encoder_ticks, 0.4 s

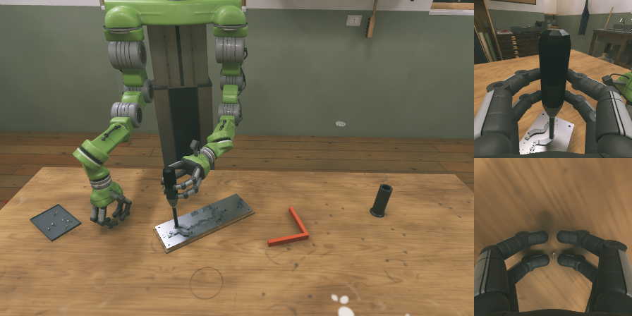R joints 14 -16 83 33 45 -119 71, 517 -286 0, 8 7 -99, 71 -70 0, 10, tips 19 -13 131, 18 13 131, -18 13 130, -18 -13 131. L joints -18 -27 63 67 66 -38 45, 600 -89 173, 71 -70 -11, -70 -71 -1, 27, tips 18 21 146, 18 -22 145, -18 -21 145, -18 22 146. Torso joints 605. Base. Camera 1292 -64 717, -81 20 -55, 23 97 1
2210,1869,2988,2420,2563,695,2861,10,19,-13,131,18,13,131,-18,13,130,-18,-13,131,1846,1744,2767,2807,2797,1613,2562,27,18,21,146,18,-22,145,-18,-21,145,-18,22,146,605,0,0,2048

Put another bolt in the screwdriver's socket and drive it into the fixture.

2209,1871,2987,2419,2563,695,2861,10,19,-13,130,18,13,130,-18,14,130,-18,-13,130,1846,1744,2764,2804,2796,1611,2561,12,18,-11,129,19,21,122,-17,19,124,-17,-21,121,604,0,0,2048
